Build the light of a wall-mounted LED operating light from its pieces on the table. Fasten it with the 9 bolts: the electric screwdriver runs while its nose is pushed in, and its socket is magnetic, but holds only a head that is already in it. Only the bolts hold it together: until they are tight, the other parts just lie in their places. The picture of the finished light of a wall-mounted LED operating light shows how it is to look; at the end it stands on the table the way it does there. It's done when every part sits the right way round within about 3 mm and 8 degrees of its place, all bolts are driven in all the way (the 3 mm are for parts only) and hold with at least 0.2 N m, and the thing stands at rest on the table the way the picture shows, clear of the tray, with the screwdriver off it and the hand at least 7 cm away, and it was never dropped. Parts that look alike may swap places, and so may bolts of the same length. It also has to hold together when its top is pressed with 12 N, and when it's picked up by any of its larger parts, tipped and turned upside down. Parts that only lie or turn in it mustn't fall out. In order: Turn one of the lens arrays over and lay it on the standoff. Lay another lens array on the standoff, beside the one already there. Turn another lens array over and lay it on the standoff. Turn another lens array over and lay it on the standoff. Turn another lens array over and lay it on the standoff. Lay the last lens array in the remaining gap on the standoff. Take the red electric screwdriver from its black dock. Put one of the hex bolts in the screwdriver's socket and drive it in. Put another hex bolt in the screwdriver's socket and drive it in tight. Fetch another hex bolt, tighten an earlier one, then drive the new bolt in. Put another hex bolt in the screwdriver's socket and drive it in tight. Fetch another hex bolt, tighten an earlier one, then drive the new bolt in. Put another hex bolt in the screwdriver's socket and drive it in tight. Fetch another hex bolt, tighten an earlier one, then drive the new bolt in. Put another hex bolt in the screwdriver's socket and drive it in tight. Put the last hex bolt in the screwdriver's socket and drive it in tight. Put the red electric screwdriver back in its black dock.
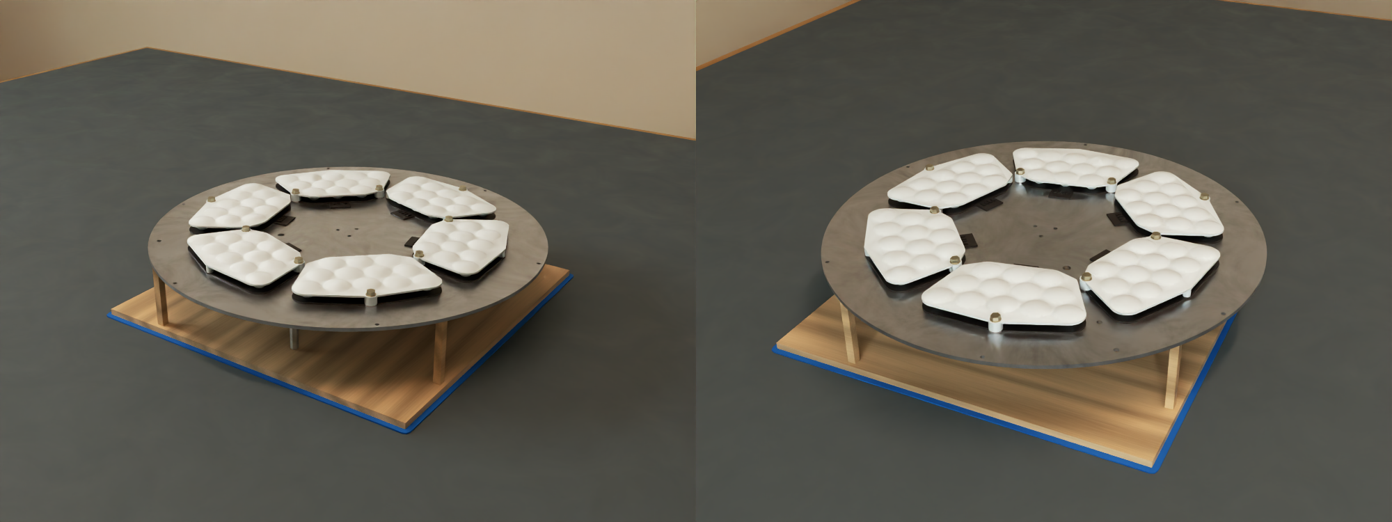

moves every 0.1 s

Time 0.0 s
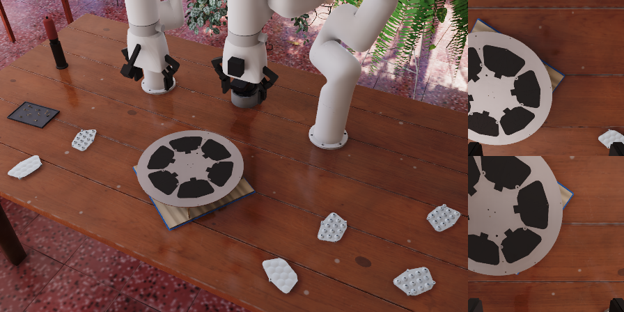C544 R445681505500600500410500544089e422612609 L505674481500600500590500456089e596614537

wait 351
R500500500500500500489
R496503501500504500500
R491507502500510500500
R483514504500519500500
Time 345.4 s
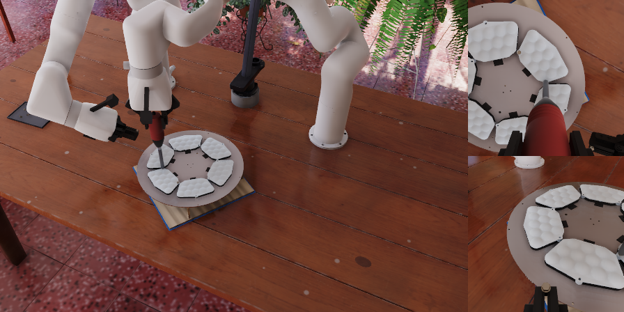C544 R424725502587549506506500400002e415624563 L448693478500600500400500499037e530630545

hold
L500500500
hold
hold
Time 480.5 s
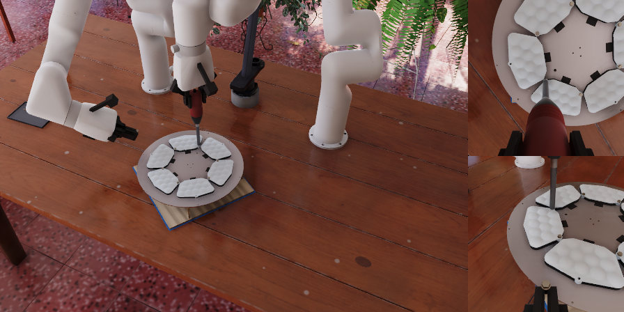C544 R424725501587549506507500400002e413623564 L472693502499600500416499446037e557624566

L500500500
L500501500
L500503500
L500504501
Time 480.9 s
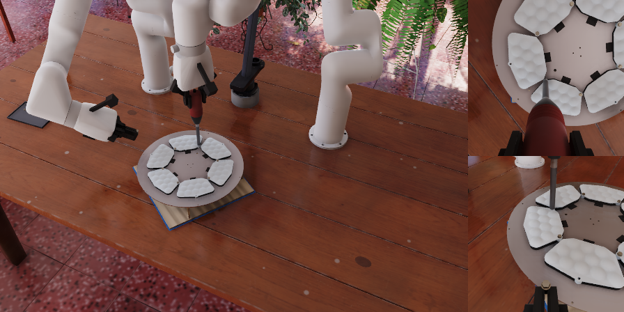C544 R424725501587549506507500400002e413623564 L472693502499600500416500446037e557624566

L500505501
L501505501
L501505500
L501505500
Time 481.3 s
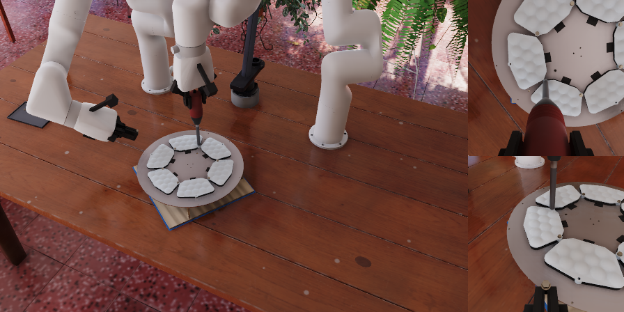C544 R424725501587549506507500400002e413623564 L472694502499600500416500446037e557624566

hold
L500505501
hold
hold
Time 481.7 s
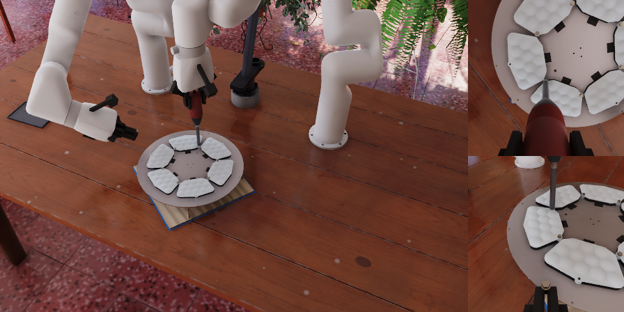C544 R424725501587549506507500400002e413623564 L472694502500600500416500446037e557624566

hold
hold
L501505501
hold
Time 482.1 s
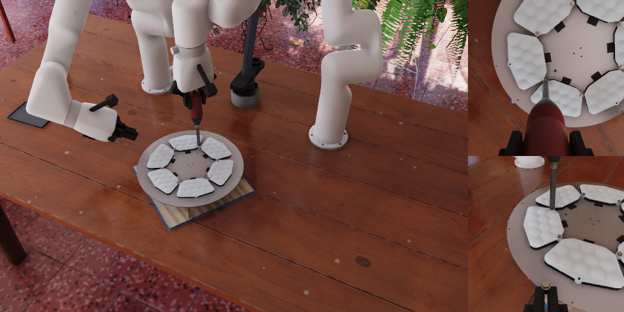C544 R424725501587549506507500400002e413623564 L472694502500600500416500446037e557624566

L501505501
hold
hold
hold
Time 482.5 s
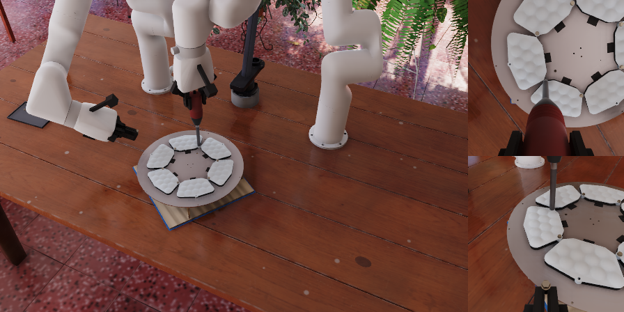C544 R424725501587549506507500400002e413623564 L472694502500600500416500446037e557624566

L500505500
hold
hold
L501505501
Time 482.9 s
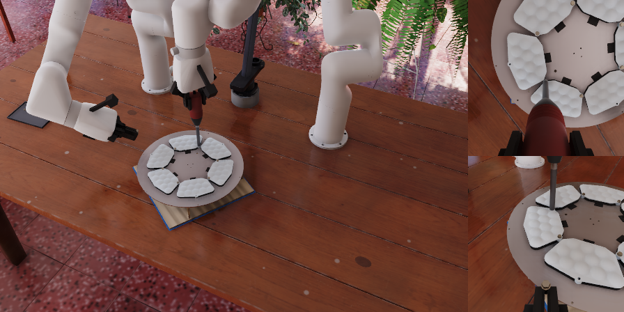C544 R424725501587549506507500400002e413623564 L472695502500600500416500446037e556624566

hold
hold
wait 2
L501503501
L501499501
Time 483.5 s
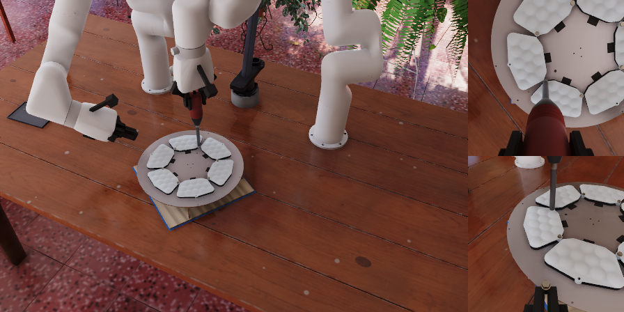C544 R424725501587549506507500400002e413623564 L472695502499600500416500446037e557624566

L501496501
L501493501
L500489501
L500485501
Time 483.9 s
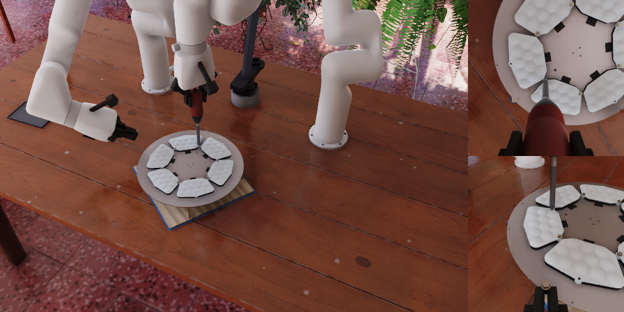C544 R424725501587549506507500400002e413623564 L472692502499600500416499446037e557624567

L500487501
L500490500
L500494500
hold
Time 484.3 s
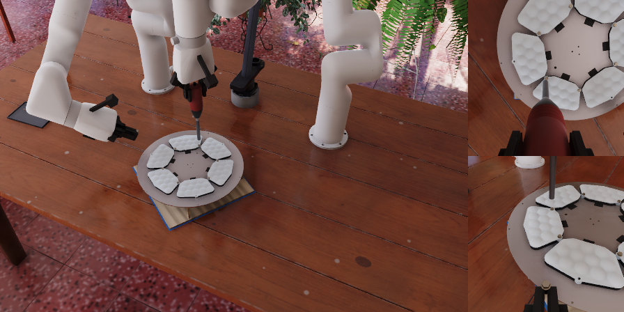C544 R424725501587549506507500400002e413623564 L472688502499600500416499446037e558624567

L499498500
hold
hold
hold
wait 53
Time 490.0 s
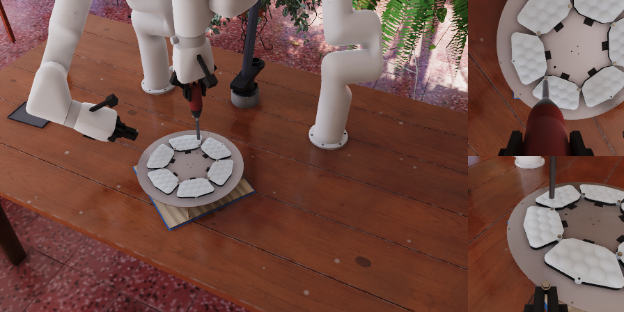C544 R424725501587549506507500400002e413623564 L472688502499600500416499446037e558624566

L500495500
L499488499
L494476499500502500500
L487467500500504500500
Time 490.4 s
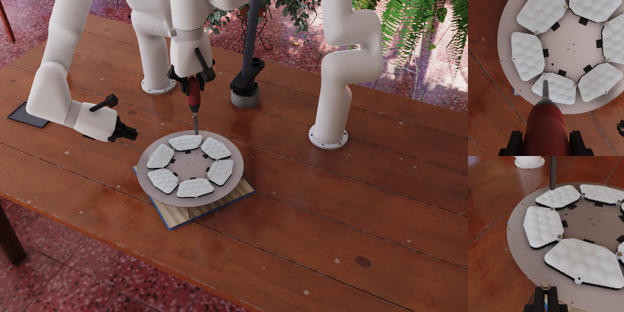C544 R424725501587549506507500400002e413623564 L470681502499600500415499448037e557624565

L476466501500508500500
L464473502500512500500
L456483501500514500500
L451491501500515500500
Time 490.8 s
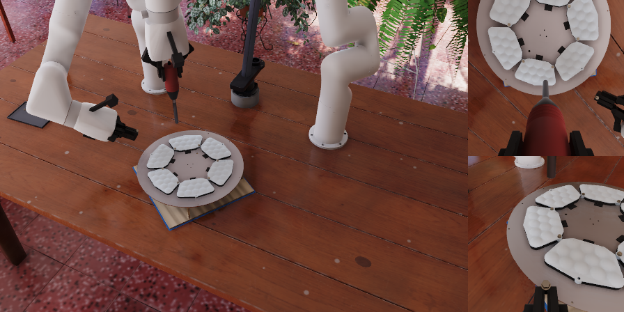C544 R424725501587549506507500400002e413623565 L455671503500600500407500464037e549621554

L450496501500515501500
L449498501500515501500
L455500500500514501500
L459502499501513501500
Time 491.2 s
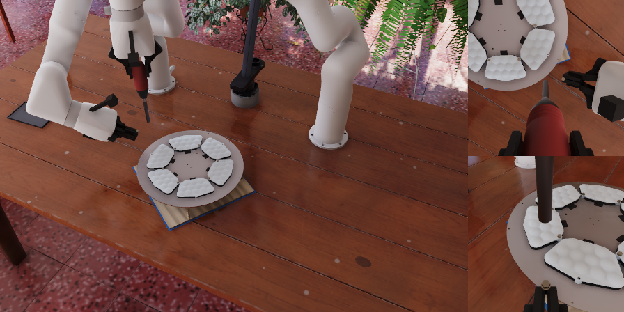C544 R424725501587549506507500400002e413623565 L434671503500600500401500485037e531629545

L470503498501509501500
L483506498501505501500
L493505499500503501500
hold
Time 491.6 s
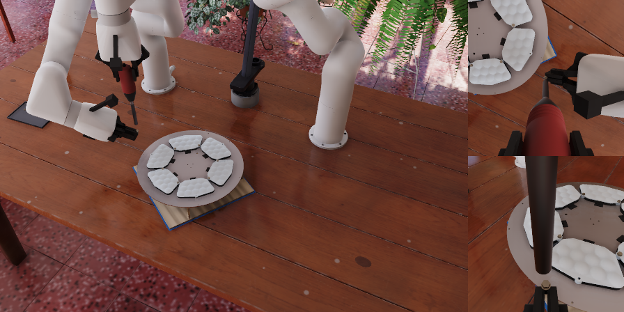C544 R424725501587549506507500400002e413623564 L428673502500600500400500492037e523634540

hold
L500499501
hold
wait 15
L500501499500497500500
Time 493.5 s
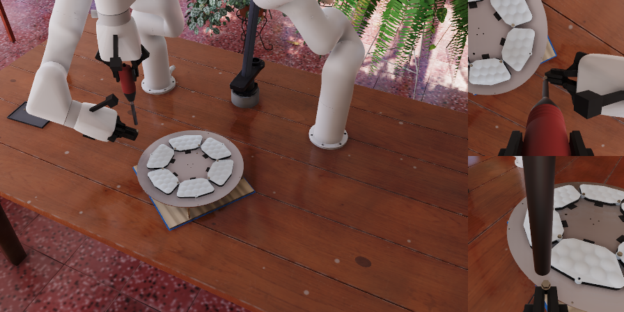C544 R424725501587549506507500400002e413623564 L428673502500600500400500493037e524634540

L500504499500494500500
L500507499500494500500
L500507499
L500505499
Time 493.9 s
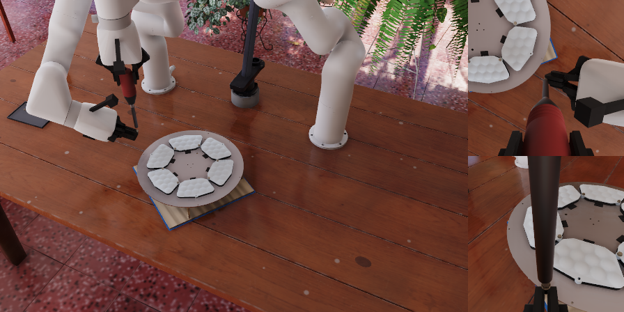C544 R424725501587549506507500400002e413623564 L428676502499600500401500486037e524634541

L500504500
L500502500
L500502500
hold
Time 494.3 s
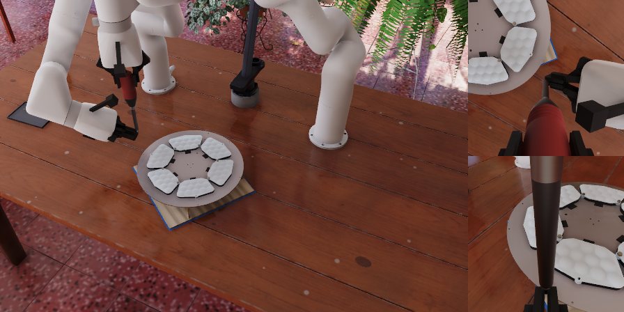C544 R424725501587549506507500400002e413623564 L428677502499600500401499486037e524634542

L500501500
hold
L501501500
hold
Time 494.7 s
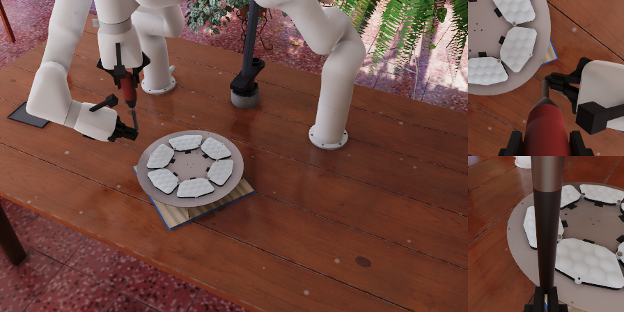C544 R424725501587549506507500400002e413623564 L428678502500600500401500486037e524634542

L500500500
L500501500
hold
hold
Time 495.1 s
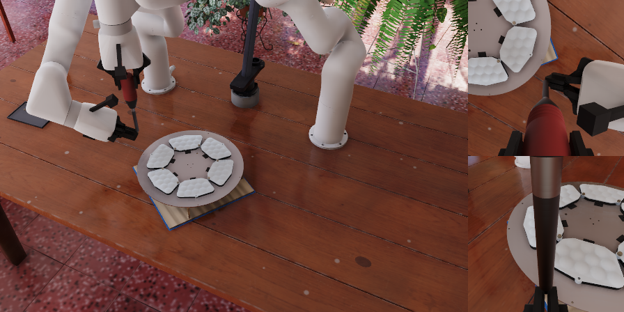C544 R424725501587549506507500400002e413623564 L428679502499600500401499486037e524634542

R500499500
L499500500
hold
hold
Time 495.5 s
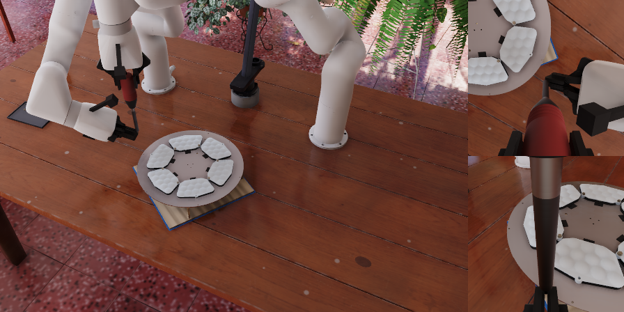C544 R424725501587549506507500400002e413623565 L428679502500600500401500486037e524634542

hold
L500500500
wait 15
R500499500500500499514
R500500500500500500505
L500500500
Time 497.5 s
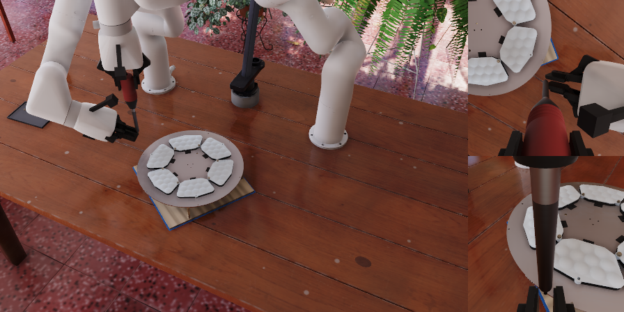C544 R424724501587549506507500400014e413623565 L428679502500600500401500486037e524634542

hold
hold
hold
hold
R495500500 L503497500
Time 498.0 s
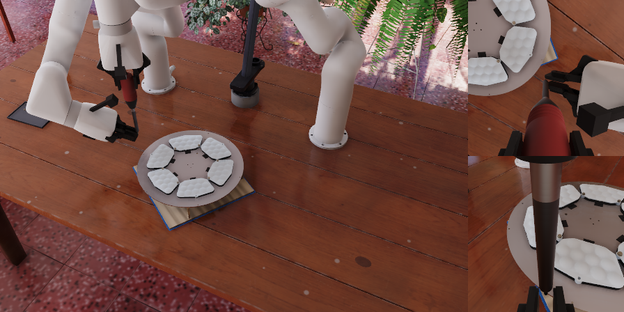C544 R424725501587549506507500400011e413623565 L428679502499600500401500486037e524634542

R488500500 L508495499e506496506
R476501505494498501500e496503497 L514500492
R464503514485493504503 L519510483
R457505522478489506503 L519519478
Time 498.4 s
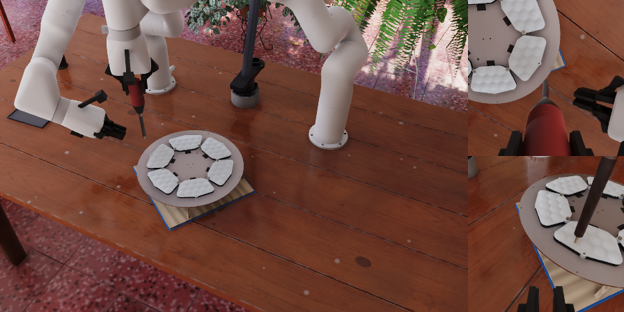C544 R411725505585553504514485402011e411624564 L434682497499600500401499485037e528631545

R457505526474485508503 L513521482
R458506527473484509503 L507519490
R457505527473483509503 L504514494
R458505528474482510503 L501506498
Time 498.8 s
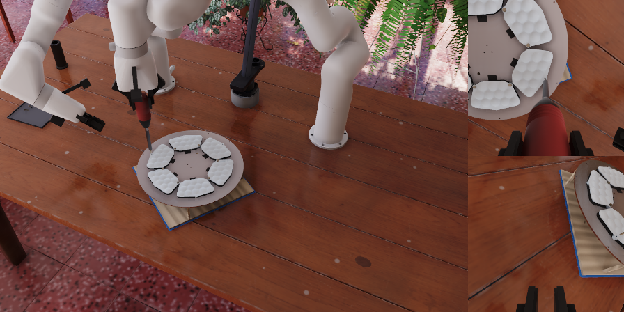C544 R393728517577564500539452421014e408621571 L437689493500600500401500486037e530630546

R459504527474480510497 L500502500
R456505529474479511500
R458507529476479511500
R456506529475477512500
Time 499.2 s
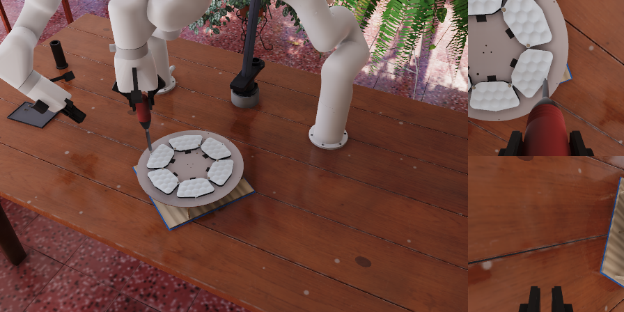C544 R374730529566575495567438460009e406619576 L437690493499600500401499486037e530630546

R458505529477477512500
R460505529478476512500
R459506530479476512500
R459506529480475513500
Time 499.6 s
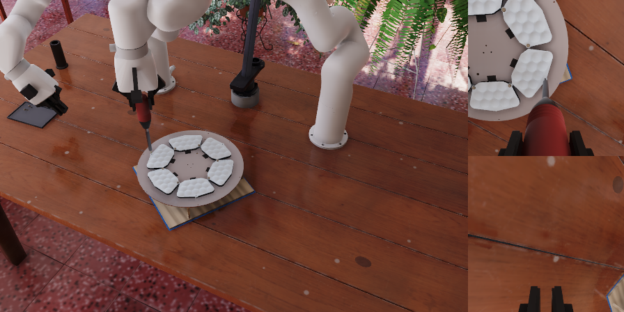C544 R359732540556582491583444502009e403619581 L437689493499600500401499486037e530630546

R459506529480475513500
R457506529481474514500
R458508528483474514500
R457509529484472515500
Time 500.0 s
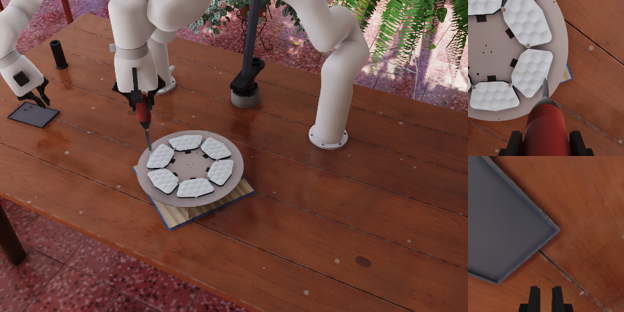C544 R338735554542590486580471552009e399620583 L437689493499600500401499486037e530630546

R459510532485473515500
R461512528486474514500
R467515524489478512500
R477516516493485509500
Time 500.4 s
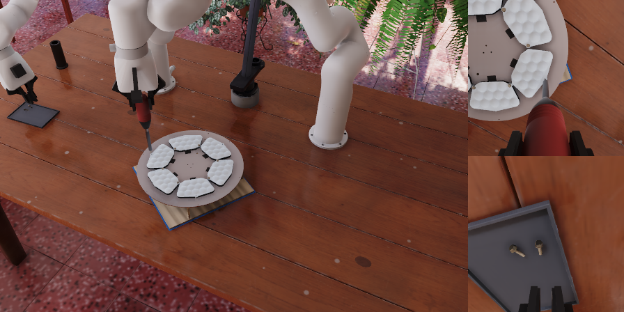C544 R323741566531593482559497581009e392623585 L437689493499600500401499486037e530630546

R488514508496493505500
R497509500499497502500
R500505500
hold
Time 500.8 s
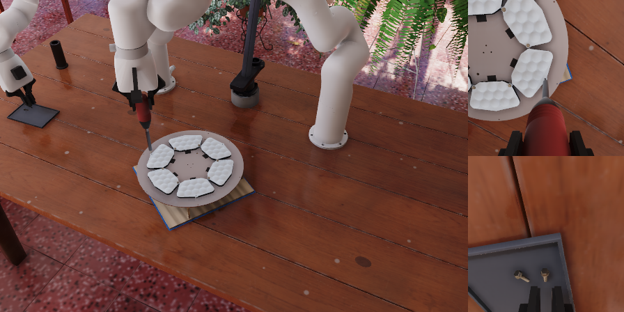C544 R321744567529594481556500583009e389624585 L437689493499600500401499486037e530630546

R501500500
hold
hold
hold
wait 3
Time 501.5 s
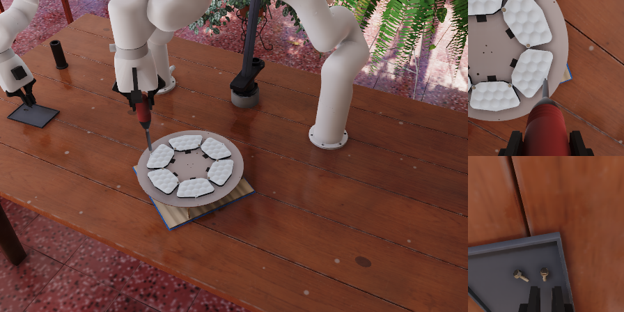C544 R321744567528594481556500583009e390624585 L437689493499600500401499486037e530630546

hold
hold
hold
hold
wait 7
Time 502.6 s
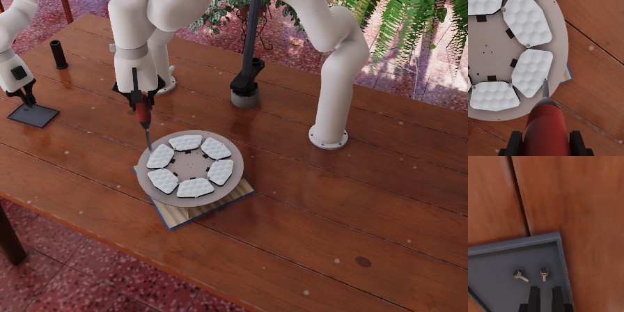C544 R321744567528594481556500583009e390624585 L437689493499600500401499486037e530630546

hold
hold
hold
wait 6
R500503500
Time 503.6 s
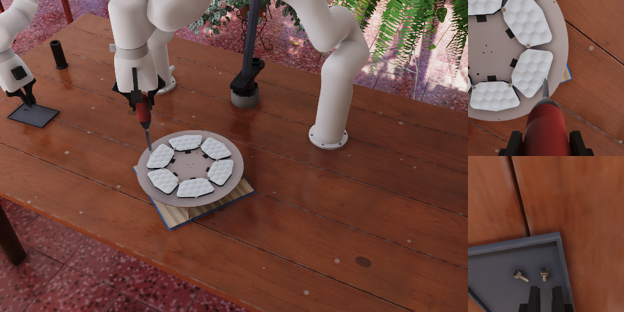C544 R321744567528594481556500583009e390624585 L437689493499600500401499486037e530630546

R500507499e497503495 L501500500
R500509499 L501501500
R500506499 L501501500
R500503501
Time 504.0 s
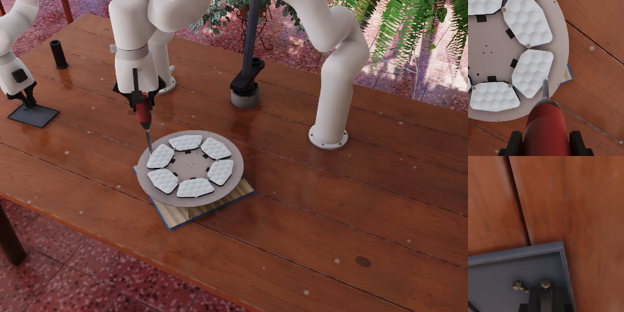C544 R321747567528594481556500583009e388626583 L437690493499600500401499486037e530630546

R501502500 L501500499
L500500499
R501502500500500500491
L499500500
